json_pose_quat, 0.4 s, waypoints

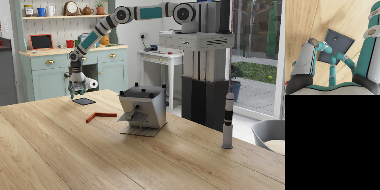R 505 -514 46, -1 1 -100, -90 45 1, 15, tips 0 -15 133, 112 -36 130, 9 12 132, -9 13 133, -112 -36 130. Base. Camera 1339 1481 571, -54 -81 -24, -83 56 -2
{"arm": {"position": [0.505, -0.514, 0.046], "rotation": [0.002, 0.527, -0.850, -0.005], "gripper": 0.015, "thumb": [0.000, -0.015, 0.133], "index": [0.112, -0.036, 0.130], "middle": [0.009, 0.012, 0.132], "ring": [-0.009, 0.013, 0.133], "little": [-0.112, -0.036, 0.130]}, "base": [0.000, 0.000, 0.000]}

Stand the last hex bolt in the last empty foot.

{"arm": {"position": [0.507, -0.539, 0.000], "rotation": [0.001, 0.543, -0.840, -0.001], "gripper": 0.014, "index": [0.112, -0.036, 0.129], "middle": [0.008, 0.012, 0.132], "little": [-0.113, -0.036, 0.129]}}
